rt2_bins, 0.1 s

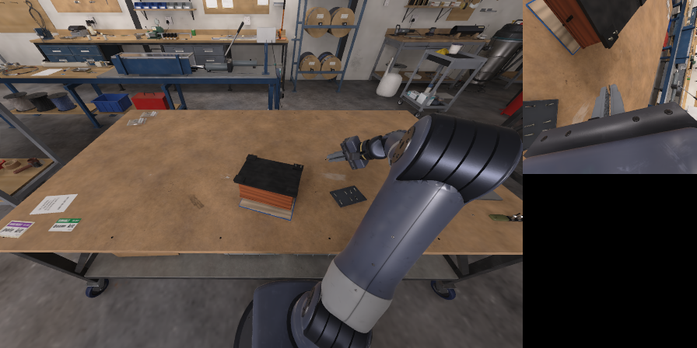R 565 -132 239, 50 55 -67, 42 52 74, 6. Base. Head 0 45. Camera 22 153 698, 70 0 -71, 0 -100 0

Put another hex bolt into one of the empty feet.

0 124 137 132 119 120 148 255 128 128 128 128 128
